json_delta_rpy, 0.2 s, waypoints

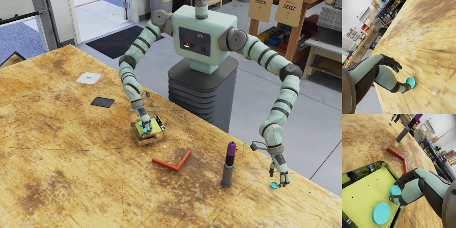R 557 16 62, 2 1 -100, 43 90 2, 25, tips 12 19 104, 20 56 106, 6 58 105. L 498 633 50, 1 1 -100, -50 -87 -1, 44, tips 13 -11 105, 20 -68 105, 6 -67 105. Base. Camera 1424 748 1026, -65 -45 -61, -56 83 0

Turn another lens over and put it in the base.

{"right": {"position": {"x": 0.3, "y": 0.0, "z": -0.3}, "grip": 0.34, "thumb": {"thumb_x": 0.0, "thumb_y": -1.0, "thumb_z": 0.0}, "index": {"index_x": 0.0, "index_y": 1.0, "index_z": 0.0}, "middle": {"middle_x": 0.3, "middle_y": 1.0, "middle_z": 0.1}}, "left": {"position": {"x": 0.2, "y": -0.2, "z": 0.1}, "index": {"index_x": 0.0, "index_y": -0.2, "index_z": 0.0}, "middle": {"middle_x": 0.0, "middle_y": -0.1, "middle_z": 0.0}}, "base": {"forward": 0.0, "left": 0.1, "turn_left": 0.0}}
